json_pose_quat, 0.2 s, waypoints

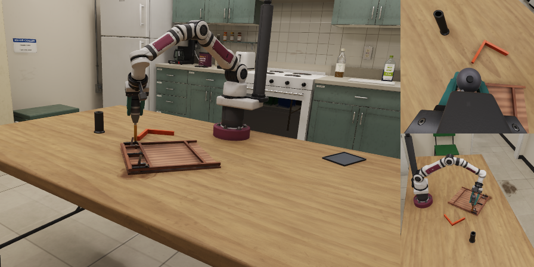R 415 -212 141, -34 -42 -84, -77 63 0, 35. Camera 1334 661 406, -82 -51 -26, -54 84 5
{"arm": {"position": [0.415, -0.212, 0.141], "rotation": [0.255, 0.412, -0.867, 0.118], "gripper": 0.035}}

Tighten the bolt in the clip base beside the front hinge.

{"arm": {"position": [0.415, -0.212, 0.138], "rotation": [0.253, 0.412, -0.868, 0.118], "gripper": 0.025}}
